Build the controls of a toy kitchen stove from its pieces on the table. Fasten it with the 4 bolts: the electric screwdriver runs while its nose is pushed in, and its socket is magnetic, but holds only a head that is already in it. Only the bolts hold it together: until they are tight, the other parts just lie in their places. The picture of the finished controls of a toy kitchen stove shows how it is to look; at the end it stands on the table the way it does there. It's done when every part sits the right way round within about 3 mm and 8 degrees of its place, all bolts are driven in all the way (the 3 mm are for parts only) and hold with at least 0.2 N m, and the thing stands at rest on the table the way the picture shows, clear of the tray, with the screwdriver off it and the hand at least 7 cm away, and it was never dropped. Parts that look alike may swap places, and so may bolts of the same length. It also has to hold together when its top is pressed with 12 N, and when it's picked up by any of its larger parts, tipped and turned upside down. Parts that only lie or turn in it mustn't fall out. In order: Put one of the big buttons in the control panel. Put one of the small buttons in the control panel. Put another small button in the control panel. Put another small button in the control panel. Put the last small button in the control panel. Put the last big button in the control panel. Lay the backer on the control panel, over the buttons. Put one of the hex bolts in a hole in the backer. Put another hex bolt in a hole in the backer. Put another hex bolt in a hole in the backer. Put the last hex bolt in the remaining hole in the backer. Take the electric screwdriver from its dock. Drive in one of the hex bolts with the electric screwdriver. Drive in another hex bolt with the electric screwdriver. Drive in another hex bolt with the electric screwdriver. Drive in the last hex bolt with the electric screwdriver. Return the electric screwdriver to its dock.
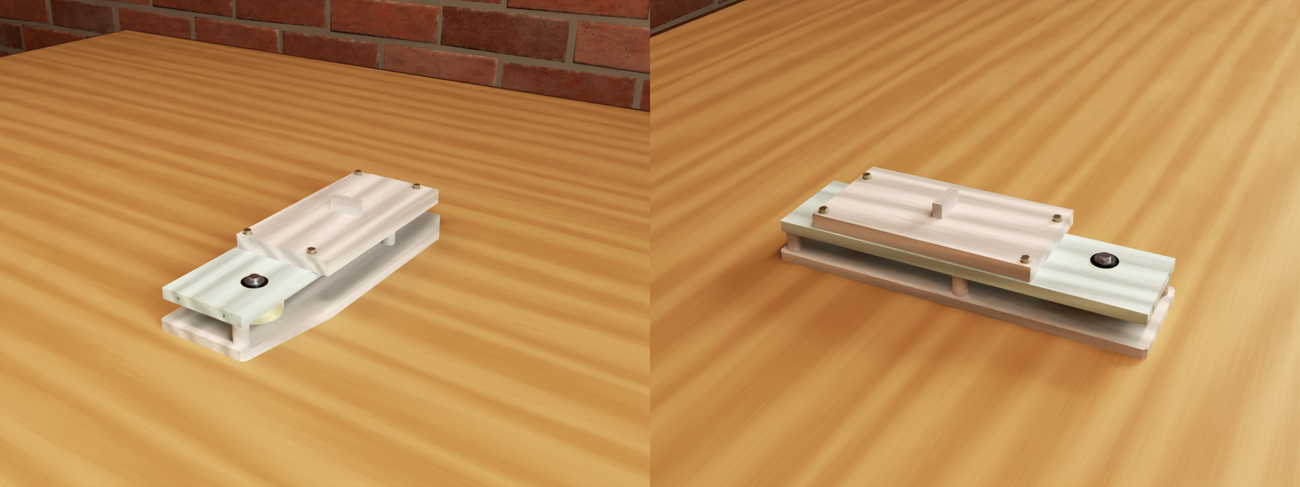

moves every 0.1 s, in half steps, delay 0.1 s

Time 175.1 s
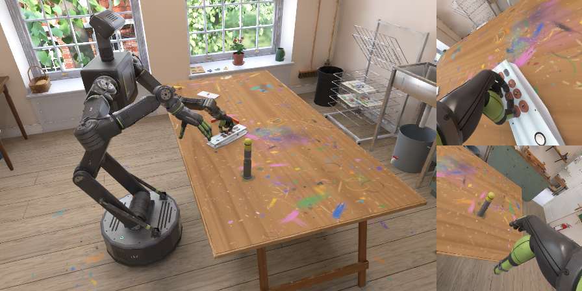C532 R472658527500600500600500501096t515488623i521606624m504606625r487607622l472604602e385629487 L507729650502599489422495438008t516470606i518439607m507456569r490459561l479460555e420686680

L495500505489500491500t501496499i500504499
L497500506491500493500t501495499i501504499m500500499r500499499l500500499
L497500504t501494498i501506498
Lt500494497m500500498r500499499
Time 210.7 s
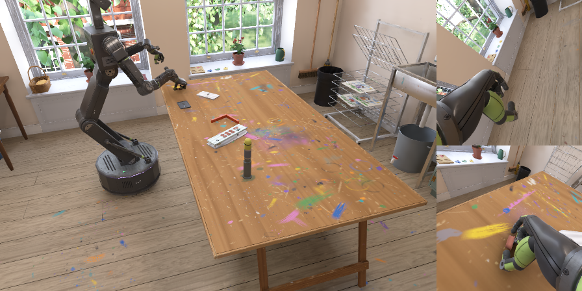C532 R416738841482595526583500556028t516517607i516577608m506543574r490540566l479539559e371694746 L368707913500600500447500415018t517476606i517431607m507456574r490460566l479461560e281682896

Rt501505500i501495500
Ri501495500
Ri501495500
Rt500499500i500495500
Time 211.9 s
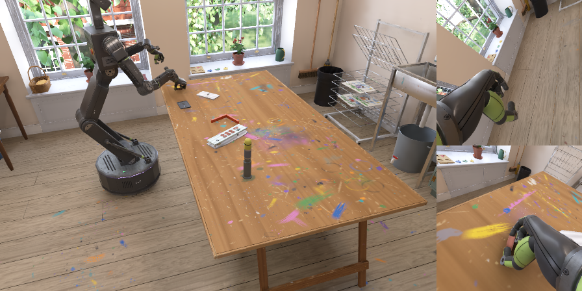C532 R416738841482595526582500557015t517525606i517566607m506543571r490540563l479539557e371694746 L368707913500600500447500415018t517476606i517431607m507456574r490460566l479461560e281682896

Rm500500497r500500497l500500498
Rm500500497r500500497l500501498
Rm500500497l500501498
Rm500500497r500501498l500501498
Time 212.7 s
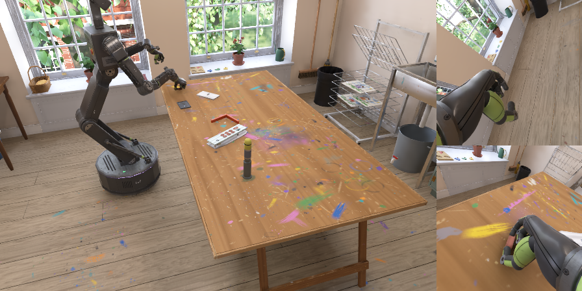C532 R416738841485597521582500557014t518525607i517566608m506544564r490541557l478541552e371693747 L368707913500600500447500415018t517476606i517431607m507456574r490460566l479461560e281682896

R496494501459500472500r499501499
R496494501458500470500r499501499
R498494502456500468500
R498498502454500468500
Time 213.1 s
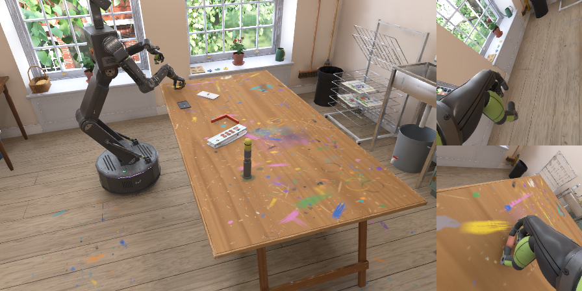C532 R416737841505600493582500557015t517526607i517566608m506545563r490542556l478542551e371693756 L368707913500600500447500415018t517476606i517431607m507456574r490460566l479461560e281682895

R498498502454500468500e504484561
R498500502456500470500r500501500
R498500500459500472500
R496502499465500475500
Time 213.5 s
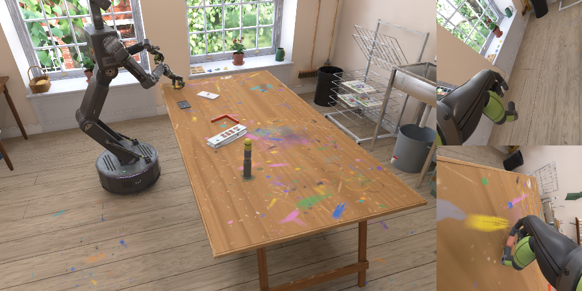C532 R417737840527588461582500557015t517526607i517566608m506545563r490543556l478542551e372690769 L368707913500600500447500415018t517476606i517431607m507456574r490460566l479461560e281682896

R498502500472500480500
R498500498485500488500
Rt500504499i501494498
Rt500501500i500499500
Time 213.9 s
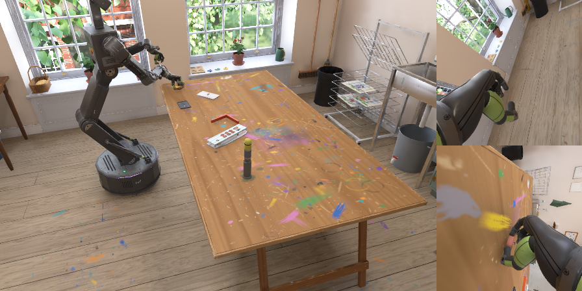C532 R417737840539573444582500557015t517526607i517566608m506545563r490543556l478542551e370688777 L368707913500600500447500415018t517476606i517431607m507456574r490460566l479461560e281682896

R500498498t500498500i500501500
Rt500496500i500504500
Rt499493499i499507499m500500501r500499501l500500501
Rt498491500i499510499m500499505r500498503l501498503
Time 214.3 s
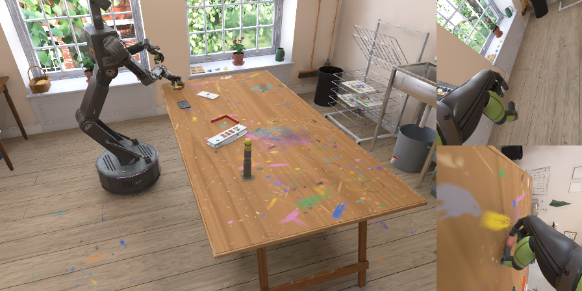C532 R417737840539573444582500557018t517524607i517568608m506545563r490543556l478542551e370688777 L368707913500600500447500415018t517476606i517431607m507456574r490460566l479461560e281682896

Rt499495500i499507500m500498507r500499503l500499503
Ri500503500m500499507r500499506l501498505
R498496498502496502500m500500506r500499505l500499503
R498492498503484510500t500501500r500500504l500500503
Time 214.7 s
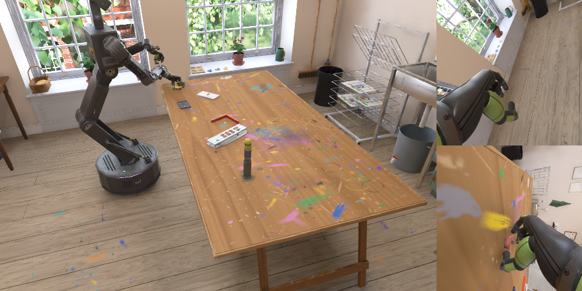C532 R417737840539574445582500557029t516516607i516577608m506543570r490541560l478540555e370688777 L368707913500600500447500415018t517476606i517431607m507456574r490460566l479461560e281682896

R501490496504472519500r500500502l500500502
R501488494505464523500m500500501r500500502
R499486496507460525500m500500501l500500501
R499484496507456527500l500500501e538490444
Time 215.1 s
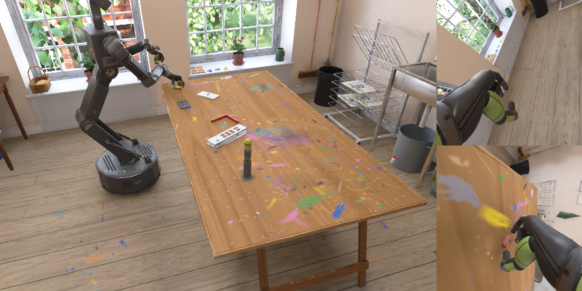C532 R417736840539579454570507571028t516517607i516577608m506543573r490541565l478539558e373689769 L368707913500600500447500415018t517476606i517431607m507456574r490460566l479461560e281682896

R498486498506454529500
R498486498508452531500
R501488496508448533500
R503492496507448535500
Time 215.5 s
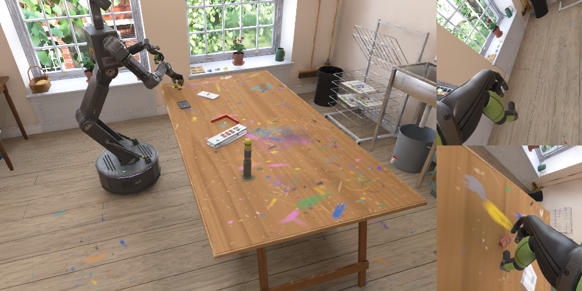C532 R416734840535589470540515591028t516517607i516577608m506543574r490541565l478539559e381686757 L368707913500600500447500415018t517476606i517431607m507456574r490460566l479461560e281682896

R503496496507448535500
R501498496507448535500
R502498498508450533500t501506499i500495500
R504498499508452533500
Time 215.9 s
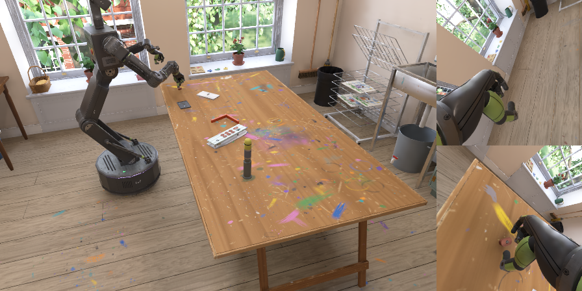C532 R416733841520597486498515599028t516517607i516577608m506543574r490541565l478539559e389680752 L368707913500600500447500415018t517476606i517431607m507456574r490460566l479461560e281682896

R502498498508454531500i500495500
R500498498506456529500i500496500
R500500498507458527500
R500500500505462523500
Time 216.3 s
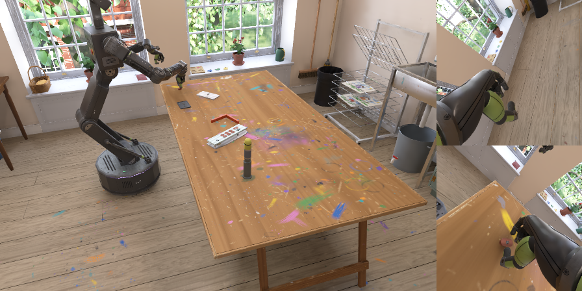C532 R416733841501600494462506592019t517523606i517571608m506543574r490541565l478539559e392675757 L368707913500600500447500415018t517476606i517431607m507456574r490460566l479461560e281682896

R500498500504470519500t500499500i500498499
R498498500503484510500t500501500i501496499m500500498r500500499l501500499
Rt500504499i501494498m500500497r500500497l501500497
R499498496t500500501i500502501m500500499r500499500l501500500
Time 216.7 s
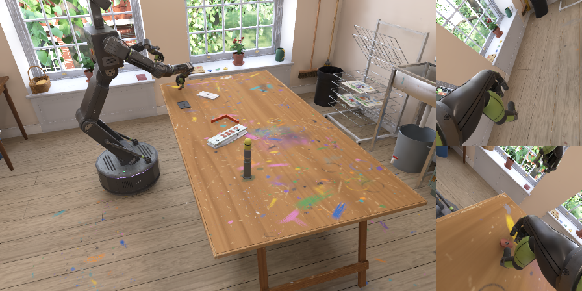C532 R416734841488599496443496582017t517523606i517568607m506543574r490541565l479539559e393671769 L368707913500600500447500415018t517476606i517431607m507456574r490460566l479461560e281682896

Rt500500501m500500502r500500502l500500502
Ri499504501r500500502l500500502
Rr500500501
hold
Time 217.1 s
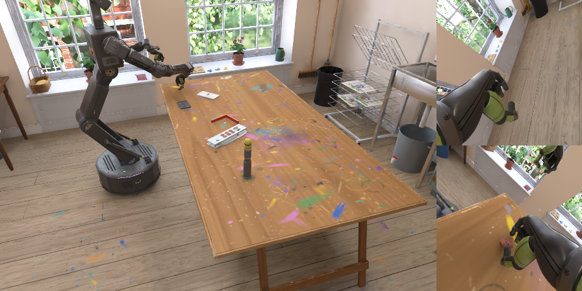C532 R416734841488599496443496582017t517524607i517569608m506543574r490540566l479539559e393671768 L368707913500600500447500415018t517476606i517431607m507456574r490460566l479461560e281682896

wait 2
R499498496500496500500
R499500496500486500500
R498504498500482500500
R498506500
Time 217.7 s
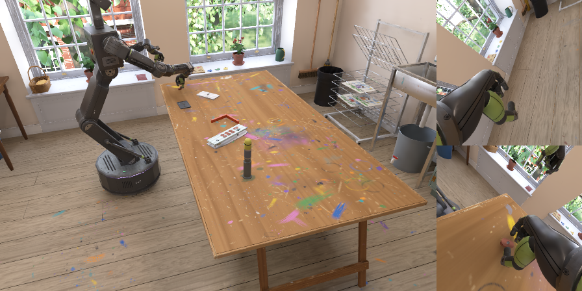C532 R416734841488599495439496580017t517524607i517569607m506543574r490540566l479539559e393670770 L368707913500600500447500415018t517476606i517431607m507456574r490460566l479461560e281682896

R498508498
R498504498
R498502498
hold
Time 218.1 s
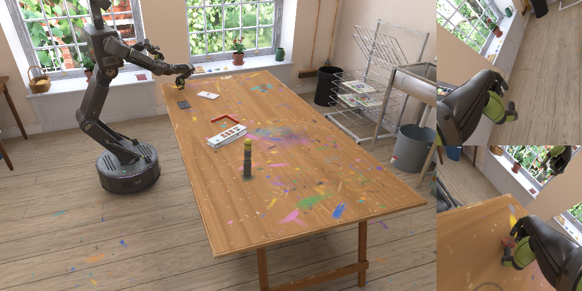C532 R416736841488599495436496577017t517524607i517569607m506543574r490540566l479539559e393668774 L368707913500600500447500415018t517476606i517431607m507456574r490460566l479461560e281682896

hold
R498498498t501504499i500497500
Rt501505499i501495500
Rt501505500
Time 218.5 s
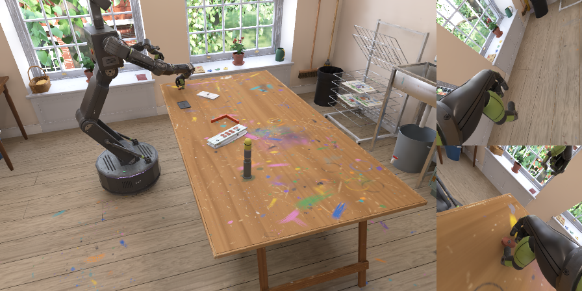C532 R416736841488599495436496577014t517526606i517568608m506543574r490540566l479539559e392668774 L368707913500600500447500415018t517476606i517431607m507456574r490460566l479461560e281682896

Ri500495500
Ri500495500
Rt500501500i500495500
Rt500502500i501495500
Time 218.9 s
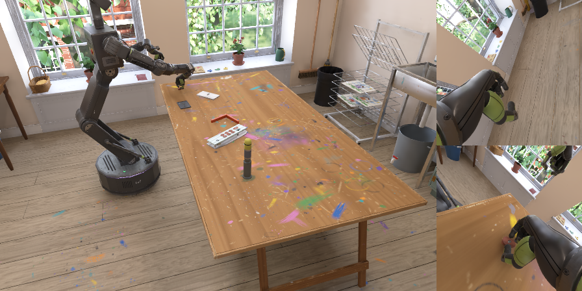C532 R416736841488599495436496577007t518530607i518562608m506543574r490540566l479539559e392668774 L368707913500600500447500415018t517476606i517431607m507456574r490460566l479461560e281682896

Rt500501500i500499500
Rt500502498i500497498m500500499r500500499
Rt500503498m500500497r500500498l500500498
Rt500504498i501495498r500500497
Rt500505498i501494498m500500497r500500497l500500497
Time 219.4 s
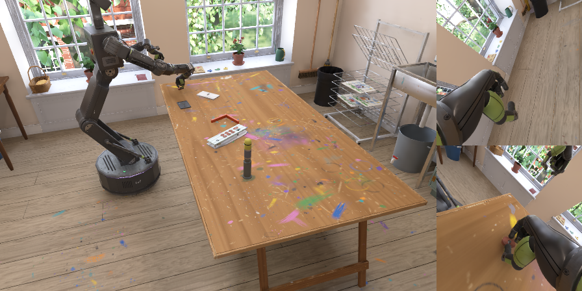C532 R416736841488599495436496577006t518531606i518561608m506543573r490540565l479539559e392668774 L368707913500600500447500415018t517476606i517431607m507456574r490460566l479461560e281682896

Ri501493497m500500497r500500497
Rt500506497m500500497l500500498
Ri501492496m500500497r500501498l500501498
Rt500507497r500501498
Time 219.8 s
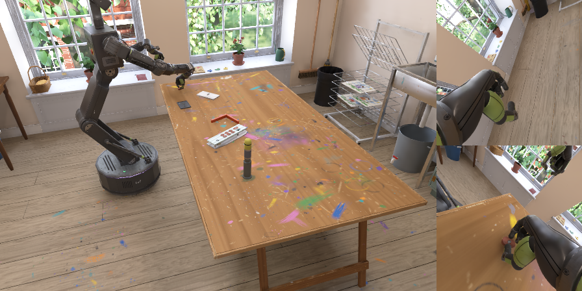C532 R416736841488599495436496577006t518531607i518561608m507544569r490540561l479540556e392668774 L368707913500600500447500415018t517476606i517431607m507456574r490460566l479461560e281682896

Ri502491495m500501498r500501498l500501498
Rt500508496i502490495m500501498r500501498
Rt500509496r500501498l500500498
Rt501510495i502489494m500500498
Ri502488494r500501498l500501499
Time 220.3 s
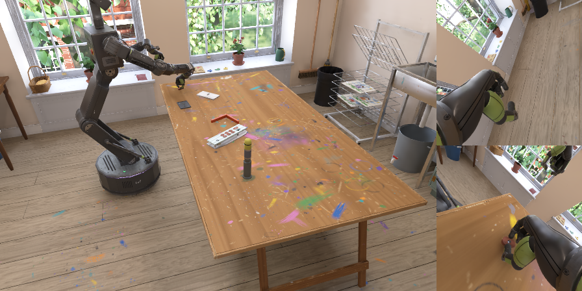C532 R416736841488599495436496577006t518531607i518561608m507545566r490542558l478541553e393668774 L368707913500600500447500415018t517476606i517431607m507456574r490460566l479461560e281682896

Rt500511495m500500498l500501499
hold
hold
Rr499501499
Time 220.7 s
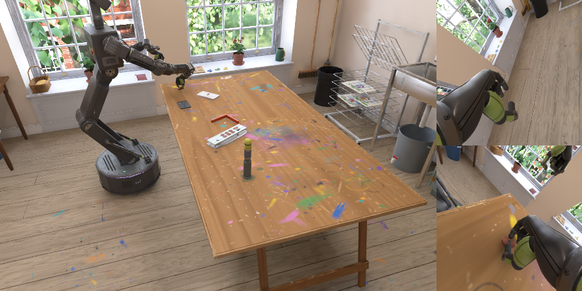C532 R416736841488599495436496577006t518531607i518561608m507544563r490543557l478542552e393668774 L368707913500600500447500415018t517476606i517431607m507456574r490460566l479461560e281682896

Rl500500499
Rm500501499
R499492496
R499480496
R501466490502498498500
R504454482
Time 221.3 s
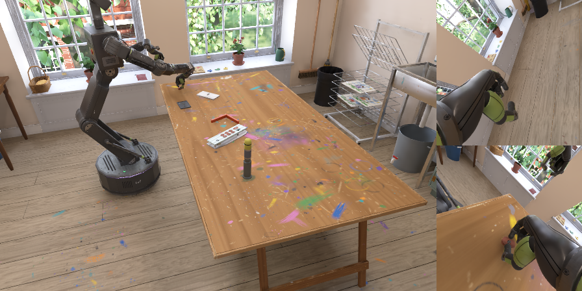C532 R416734841488599495436497577007t518531607i518560608m507545563r489543556l478542551e393669773 L368707913500600500447500415018t517476606i517431607m507456574r490460566l479461560e281682896

R511448465
R515444448502500500500
R518448438502498498500
R519456436t500511494
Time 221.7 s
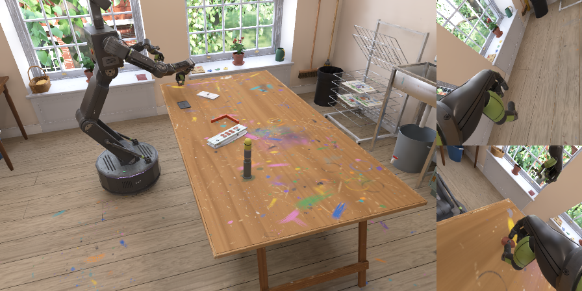C532 R418724834490599496435496576007t518531607i518560608m507545562r489543556l478542551e396669762 L368707913500600500447500415018t517476606i517431607m507456574r490460566l479461560e281682896

R517464446
R513474459502500500500
R507484475
hold
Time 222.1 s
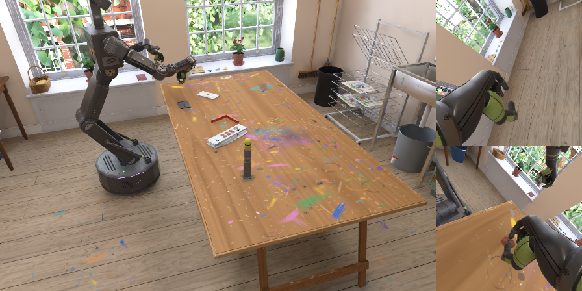C532 R422716823491600497435496576007t518531607i518560608m507545562r489543556l478542551e398668751 L368707913500600500447500415018t517476606i517431607m507456574r490460566l479461560e281682896

hold
R498498500
hold
hold
